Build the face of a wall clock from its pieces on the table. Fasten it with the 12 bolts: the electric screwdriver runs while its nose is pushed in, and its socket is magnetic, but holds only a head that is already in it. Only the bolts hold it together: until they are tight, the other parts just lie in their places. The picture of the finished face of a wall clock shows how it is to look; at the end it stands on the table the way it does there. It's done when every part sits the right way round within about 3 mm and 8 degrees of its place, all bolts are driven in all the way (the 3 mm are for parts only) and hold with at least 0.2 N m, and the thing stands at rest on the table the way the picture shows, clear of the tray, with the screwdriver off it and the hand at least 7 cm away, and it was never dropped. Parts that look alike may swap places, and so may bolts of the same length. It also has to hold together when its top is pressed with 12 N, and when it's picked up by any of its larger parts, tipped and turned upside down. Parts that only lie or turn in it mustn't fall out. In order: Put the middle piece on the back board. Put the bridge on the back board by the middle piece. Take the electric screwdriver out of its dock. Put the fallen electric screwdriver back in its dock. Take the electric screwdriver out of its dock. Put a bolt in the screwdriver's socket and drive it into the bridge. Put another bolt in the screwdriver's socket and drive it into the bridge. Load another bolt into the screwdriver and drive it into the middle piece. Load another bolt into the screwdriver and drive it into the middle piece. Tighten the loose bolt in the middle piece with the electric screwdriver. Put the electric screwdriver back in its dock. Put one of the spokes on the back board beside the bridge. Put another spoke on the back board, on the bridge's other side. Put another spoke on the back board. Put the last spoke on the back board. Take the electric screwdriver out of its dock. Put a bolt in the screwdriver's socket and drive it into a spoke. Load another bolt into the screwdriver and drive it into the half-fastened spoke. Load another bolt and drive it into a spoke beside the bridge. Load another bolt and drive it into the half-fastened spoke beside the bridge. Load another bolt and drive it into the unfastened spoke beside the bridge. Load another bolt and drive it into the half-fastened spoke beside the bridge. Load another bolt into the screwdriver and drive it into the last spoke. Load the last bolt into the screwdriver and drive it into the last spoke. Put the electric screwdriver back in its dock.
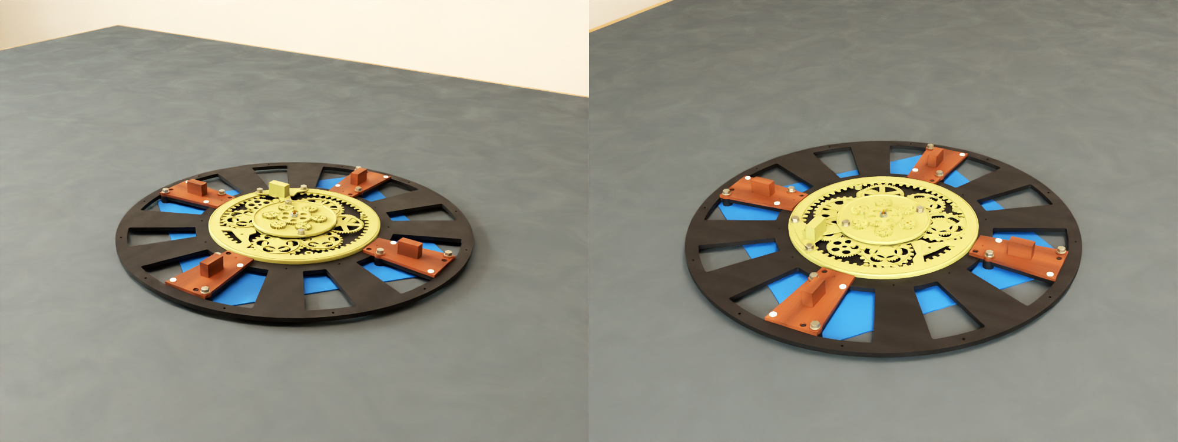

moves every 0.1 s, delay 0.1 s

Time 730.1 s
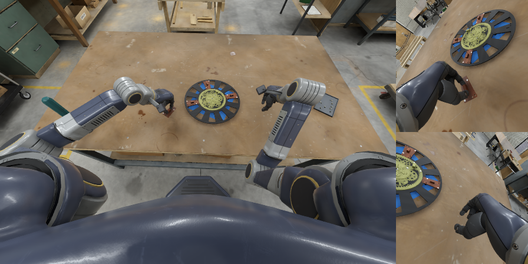C564 R575622344500600500518500598014t515527624i515567625m506544574r490540566l478539559e558627269 L468632346499600500444499417006t515468624i516441625m507455563r489457556l478458551e387587278 E500564

L548499498501480500500e539514539
L549499498500480500500
L550499498500481500500
L550499498500481500500e557505535
L549499497501481500500
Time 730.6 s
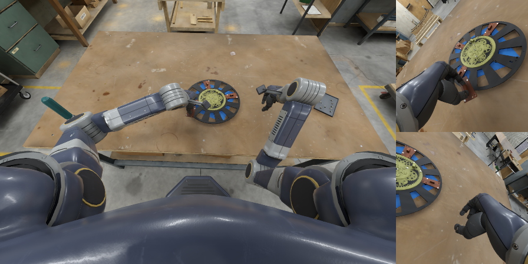C564 R575622344500600500518500598014t515527624i515567625m506544574r490540566l478539559e557627269 L494632346500600499478500402006t515468624i516441625m507455563r489457556l478458551e410595299 E500564

L549499497501481500500
L549500497500481500500e565495521
L548501498500480500500
L543504499501482500500
L527511498500490500500
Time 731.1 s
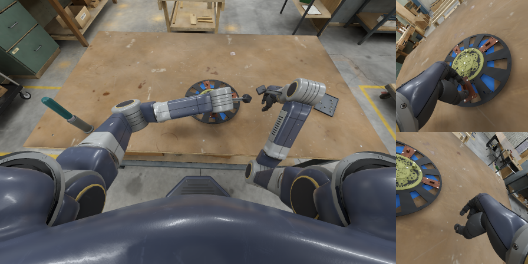C564 R575622344500600500518500598014t515527624i515567625m506544574r490540566l478539559e557627269 L521632345500600500515500401006t515468624i516441625m507455563r489457556l478458551e444594311 E500564

L511515499500497500500
L502513499
L499508499
L499504499
hold
